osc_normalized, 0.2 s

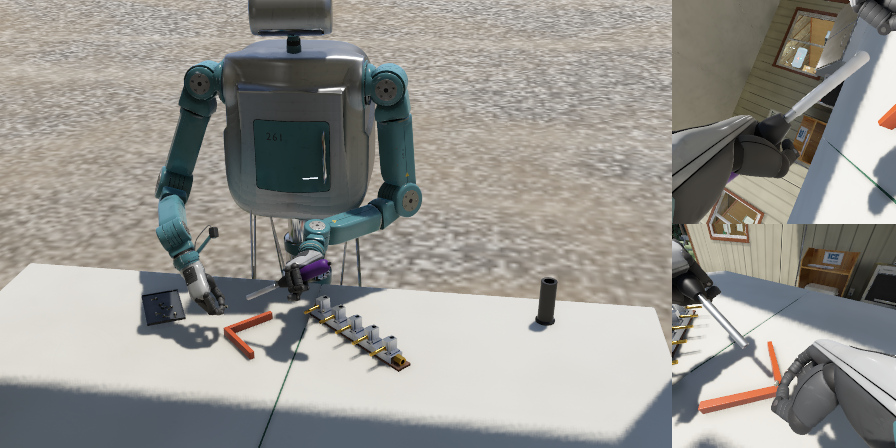R 431 -117 817, -20 52 -83, 98 16 -14, 0, tips 18 40 105, 19 54 107, 7 45 63. L 491 92 889, 72 27 -64, -70 32 -64, 0, tips 35 -64 103, 20 -37 68, 6 -37 66. Base. Camera 2022 437 1841, -89 -15 -43, -16 99 -2

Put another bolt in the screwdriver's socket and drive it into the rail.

[0.047, 0.197, 0.047, 0.085, 0.064, -0.111, 1.00, 0.000, 0.000, 0.000, 0.000, 0.000, 0.000, 0.000, 0.000, 0.000, 0.005, -0.004, -0.003, -0.019, 0.000, 0.003, 1.00, 0.000, 0.000, 0.000, 0.000, 0.000, 0.000, -0.006, -0.005, 0.011, 0.000, 0.000, 0.000]
